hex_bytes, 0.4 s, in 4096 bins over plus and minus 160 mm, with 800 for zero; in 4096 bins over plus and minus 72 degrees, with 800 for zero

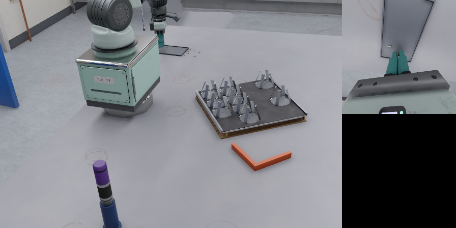R -104 780 1915, 0 100 0, -2 0 -100, 6. Camera 812, -4 52 85, 100 7 0

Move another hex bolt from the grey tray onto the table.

90682E803800802A66FFC
